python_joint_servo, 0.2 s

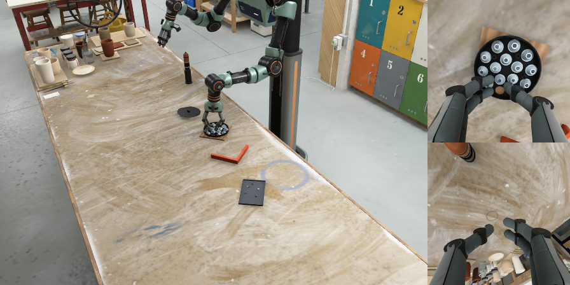R joints 12 31 119 26 -107 -27, 503 -359 255, 36 -10 -93, 74 64 22, 16, tips 0 -17 146, 12 16 147, -12 16 147. L joints 17 11 79 13 -92 -36, 525 301 47, 7 -5 -100, -83 55 -9, 16, tips 0 17 145, 12 -16 146, -12 -16 146. Torso joints 781. Base. Camera 1229 1829 1108, -34 -75 -57, -89 45 -6
right.servo_j([0.204, 0.537, 2.085, 0.450, -1.870, -0.465])
right.gripper.move(0.016)
right.move_thumb(0.000, -0.017, 0.146)
right.move_index(0.012, 0.016, 0.147)
right.move_middle(-0.012, 0.016, 0.147)
left.servo_j([0.294, 0.186, 1.380, 0.234, -1.604, -0.621])
left.gripper.move(0.016)
left.move_thumb(0.000, 0.017, 0.145)
left.move_index(0.012, -0.016, 0.146)
left.move_middle(-0.012, -0.016, 0.146)
torso.move(0.781)
base.move(0.000, 0.000, 0.000)

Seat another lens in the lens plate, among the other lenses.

right.gripper.move(0.017)
right.move_thumb(0.000, -0.018, 0.145)
right.move_middle(-0.012, 0.017, 0.147)
left.servo_j([0.289, 0.184, 1.387, 0.230, -1.597, -0.629])
left.move_index(0.012, -0.015, 0.146)
